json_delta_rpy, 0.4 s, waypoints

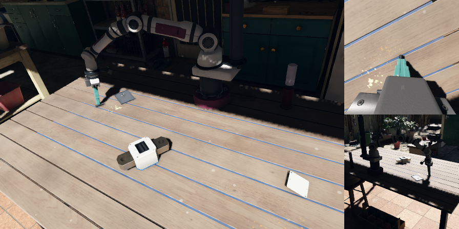R 262 -508 24, 14 -8 -99, -51 -86 0, 0. Camera 872 454 650, -63 -51 -59, -54 83 -14

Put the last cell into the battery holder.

{"arm": {"position": {"x": -1.1, "y": 1.0, "z": 10.5}, "rotation": {"roll": -0.9, "pitch": -1.4, "yaw": 0.0}, "grip": 0.09}}
